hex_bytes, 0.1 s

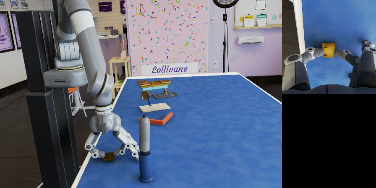R -147 492 872, 2 100 0, 100 -2 6, 29, tips 0 -29 158, 30 108 170, 0 24 160, -30 104 172. Base. Camera 504, -2 28 96, 100 6 0

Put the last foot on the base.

8058027D7800800800E768008008008007D1817800800800800800800800800800
